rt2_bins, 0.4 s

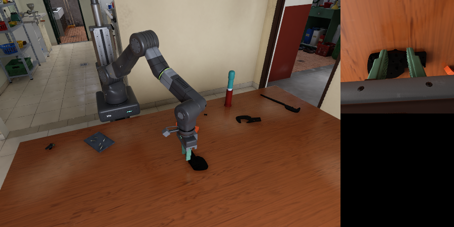R 697 223 54, 0 -1 -100, -100 1 0, 32. Base. Camera 1302 -40 703, -80 26 -55, 34 94 -4

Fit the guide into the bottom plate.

0 131 134 118 128 128 124 189 128 128 128
